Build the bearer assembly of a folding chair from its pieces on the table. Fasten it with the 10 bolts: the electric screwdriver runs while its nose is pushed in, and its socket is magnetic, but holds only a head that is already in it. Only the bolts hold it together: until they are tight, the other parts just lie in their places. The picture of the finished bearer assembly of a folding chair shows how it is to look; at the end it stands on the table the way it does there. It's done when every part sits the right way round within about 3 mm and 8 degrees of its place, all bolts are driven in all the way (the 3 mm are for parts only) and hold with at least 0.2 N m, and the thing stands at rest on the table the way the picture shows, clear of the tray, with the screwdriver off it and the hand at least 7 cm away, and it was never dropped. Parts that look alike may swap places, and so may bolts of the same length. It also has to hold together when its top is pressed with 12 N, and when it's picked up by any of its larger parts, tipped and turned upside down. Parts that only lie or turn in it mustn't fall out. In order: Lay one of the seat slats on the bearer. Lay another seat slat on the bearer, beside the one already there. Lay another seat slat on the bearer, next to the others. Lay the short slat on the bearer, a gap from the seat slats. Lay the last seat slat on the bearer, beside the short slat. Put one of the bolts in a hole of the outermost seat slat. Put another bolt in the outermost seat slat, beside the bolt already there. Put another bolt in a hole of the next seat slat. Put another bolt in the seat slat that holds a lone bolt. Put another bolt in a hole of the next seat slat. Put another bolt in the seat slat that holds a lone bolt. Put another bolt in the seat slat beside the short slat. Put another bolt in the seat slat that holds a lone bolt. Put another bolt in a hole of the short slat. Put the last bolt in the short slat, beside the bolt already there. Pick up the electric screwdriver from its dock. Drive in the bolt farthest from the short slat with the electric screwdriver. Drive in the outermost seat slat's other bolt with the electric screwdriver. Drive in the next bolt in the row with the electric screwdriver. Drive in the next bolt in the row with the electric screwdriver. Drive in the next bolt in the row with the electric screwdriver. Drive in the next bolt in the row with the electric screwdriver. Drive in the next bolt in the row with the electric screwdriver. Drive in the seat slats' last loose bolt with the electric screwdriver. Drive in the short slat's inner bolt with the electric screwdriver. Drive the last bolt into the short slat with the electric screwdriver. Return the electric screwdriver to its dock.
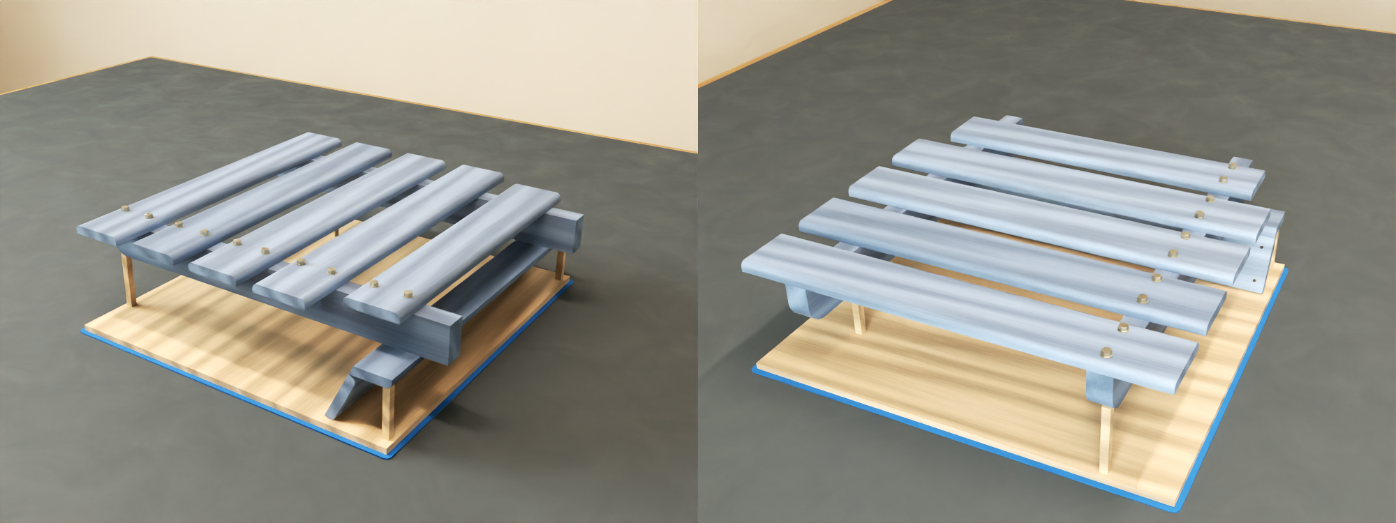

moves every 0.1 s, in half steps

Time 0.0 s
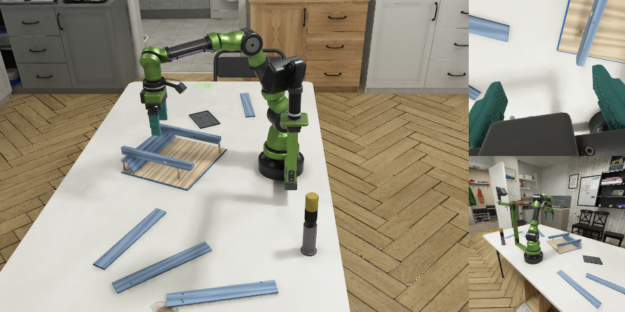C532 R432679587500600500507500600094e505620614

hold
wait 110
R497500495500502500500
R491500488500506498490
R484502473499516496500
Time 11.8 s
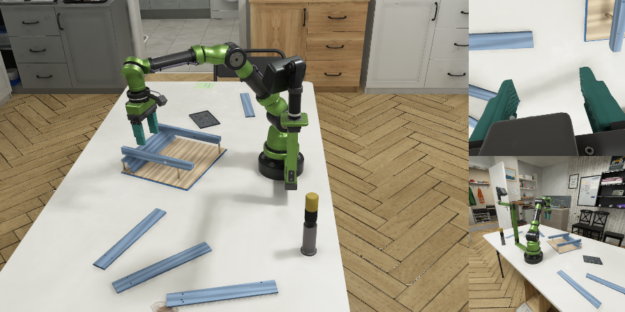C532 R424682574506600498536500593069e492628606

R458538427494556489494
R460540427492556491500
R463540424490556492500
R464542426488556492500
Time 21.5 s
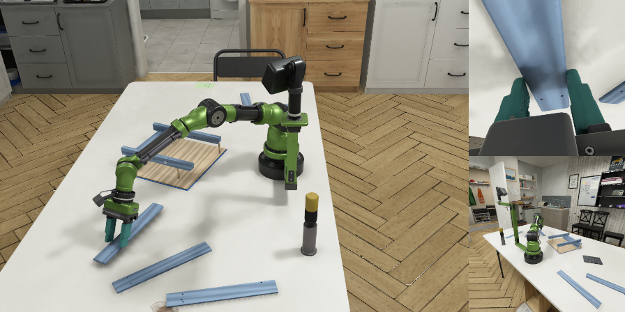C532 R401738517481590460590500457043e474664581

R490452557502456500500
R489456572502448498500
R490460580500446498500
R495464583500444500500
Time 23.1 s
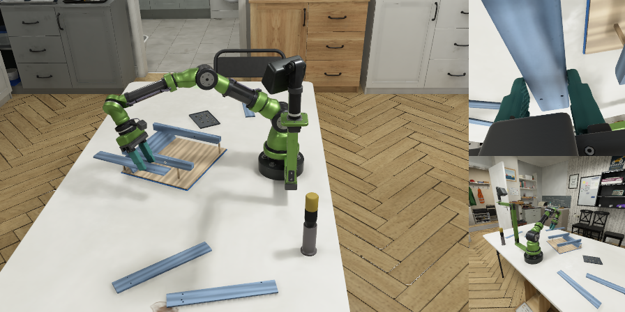C532 R419715588540590483537501593043e470647616

R561490577502442500500
R559492577502442500500
R559494577502442500500
R561494577502442498500e547454527
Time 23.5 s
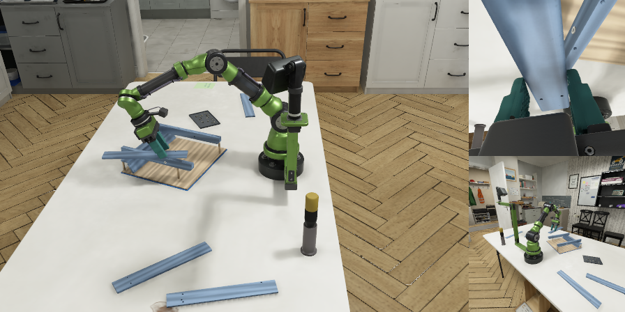C532 R432713604543590501496501600043e478636621

R564494579502442500500
R565496576502444500500
R565498574502444500500
R562500573500442500500
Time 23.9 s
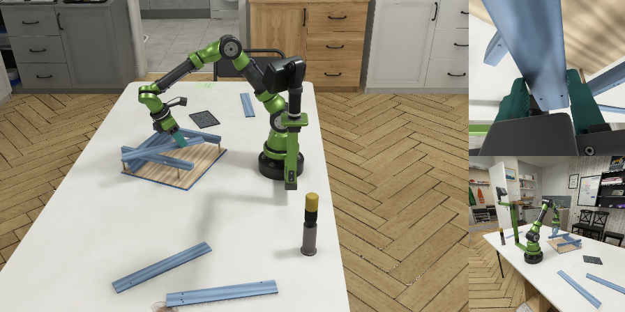C532 R445712621539590520455500589043e491626626

R560502571500442500500
R560506569502444500500
R559510567502444500500
R556514562500450500500
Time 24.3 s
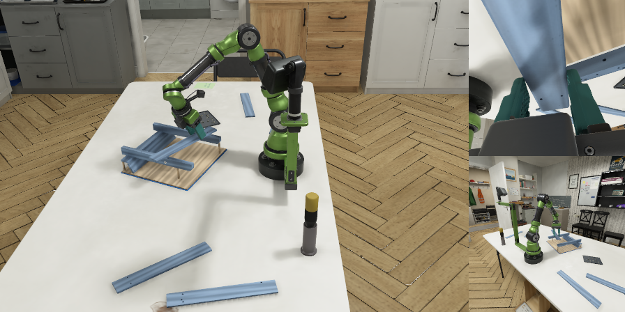C532 R458713636527590534422500563043e506619627

R550518551500460500500
R536518535502472500500
R521514522500484500500
R510508510500494500500
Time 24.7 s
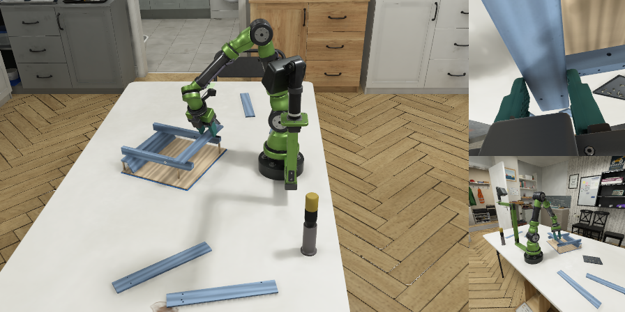C532 R466717644519590540410500543043e515616626

hold
R500500500
hold
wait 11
R502502500
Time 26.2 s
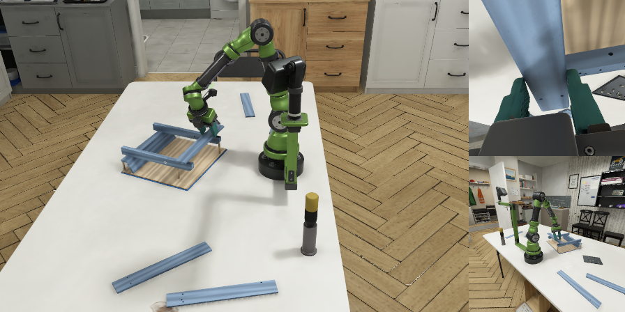C532 R467717645519590540410500543043e515616626

R502506498
R501510496
R501512496
R501512496
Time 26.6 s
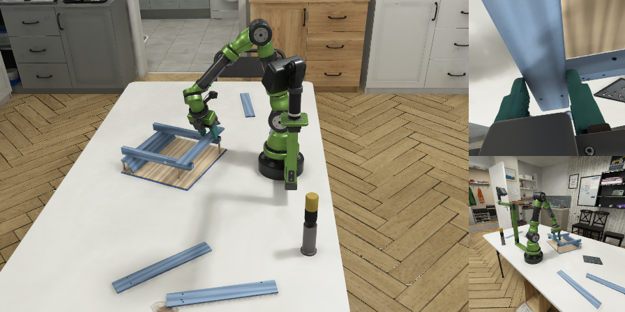C532 R467720644519590540410500543043e514616626

R502512498
R500508498
R500504500
hold
R500500500
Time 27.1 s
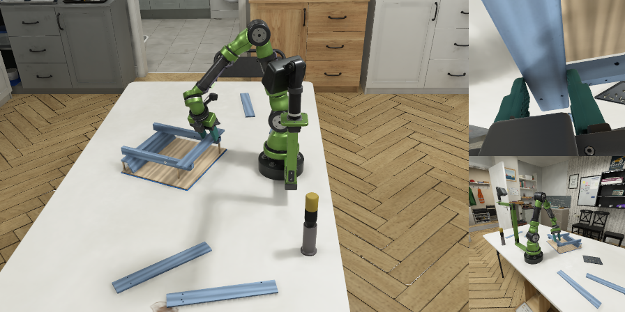C532 R467721644519590540410500543043e513616627

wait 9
R500502500
R500504500
R500504500
R500504500
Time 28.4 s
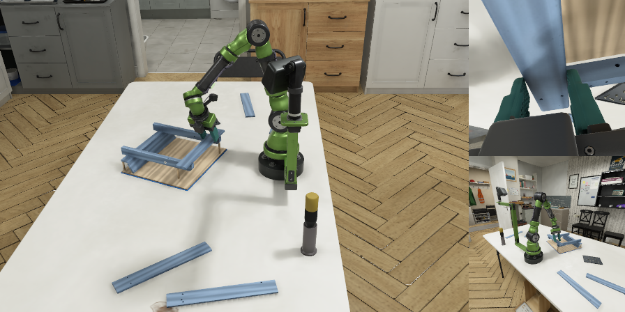C532 R467722644519590540410500543043e512617627

R500506500
R500506500
hold
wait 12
R500500500500500500514
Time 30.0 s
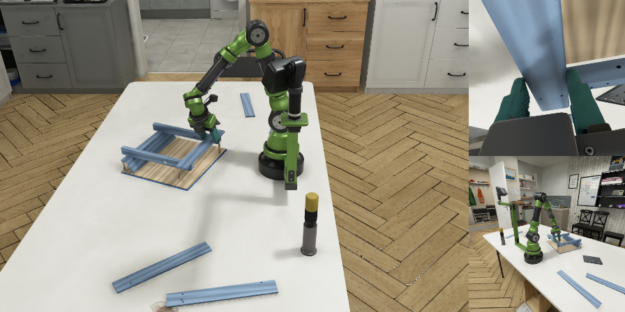C532 R467723644519590540410500543043e512617627

R500500500500500500504
hold
hold
hold
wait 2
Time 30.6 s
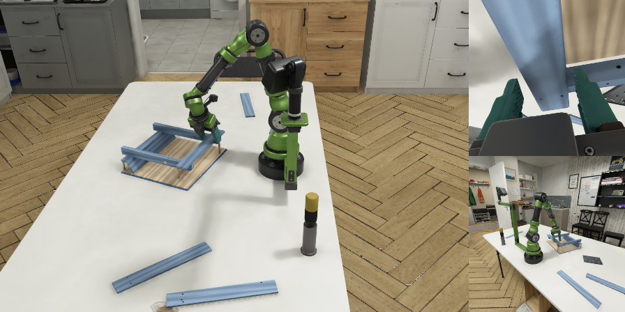C532 R467723644519590540410500543057e512617627

hold
hold
hold
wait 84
R500496500
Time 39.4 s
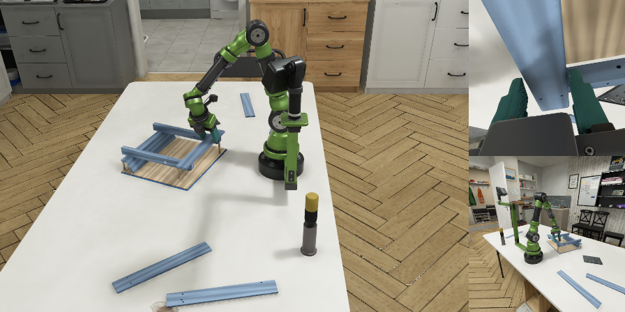C532 R467723644519590540410500543047e512617627

R500488502500502500500
R503478505498508500500
R507472513496514501504
R512470520496526501500
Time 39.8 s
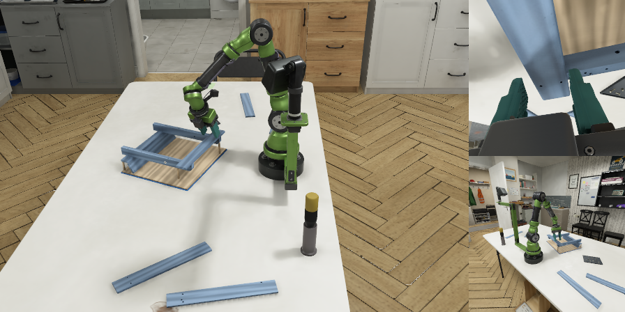C532 R468718645521590538412500548047e515616627

R518472525496540503503
R520480528495550505500
R521486532493554506500
R519490533495556507500
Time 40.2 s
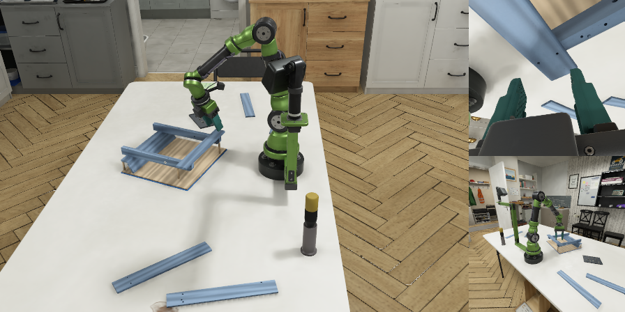C532 R473713652529593523438500578050e518615628

R521494532495558507500
R522496534495558507500
R520498537497558507504
R520500537499558506500
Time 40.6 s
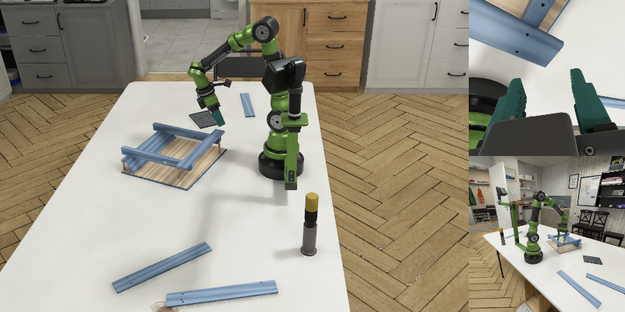C532 R477713660531595507477500597050e519615630

R518500537499556506505
R518498537500556508500
R518498537502558508500
R518498537501558506500
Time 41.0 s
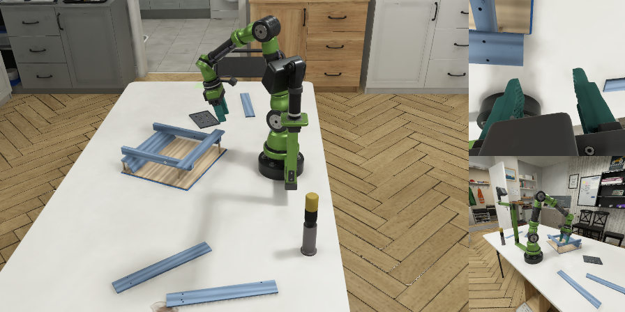C532 R480712667527596496515500599055e520615633

R518500537501556506500
R518502537504556507500
R518502537503558505504
R520502539503558505500
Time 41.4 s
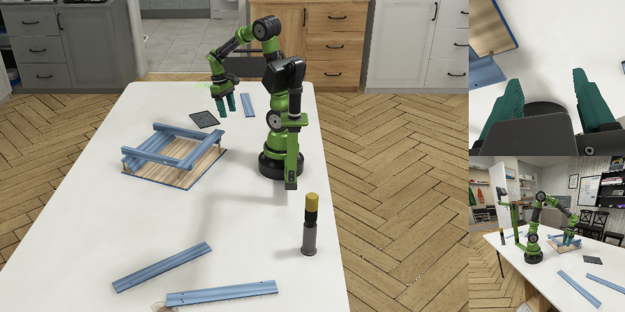C532 R485713676517598487560500580056e520616635

R522502538505556505505
R522502536505556503500
R522500536505558503500
R520502539505558503500
